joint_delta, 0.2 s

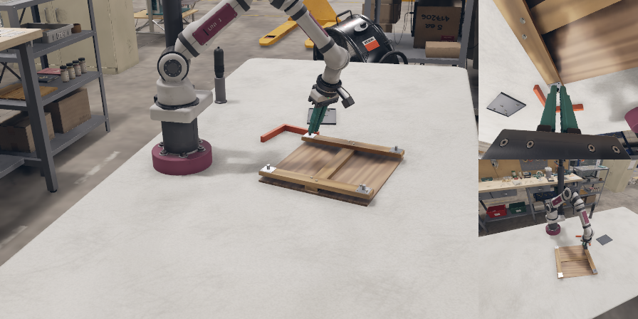R joints -19 44 96 5 63 -156, 341 195 822, -28 23 -93, -62 -79 -1, 6. Camera 624 -1317 1419, -30 86 -41, 95 31 -4

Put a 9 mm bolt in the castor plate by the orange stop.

R501512499508486498494
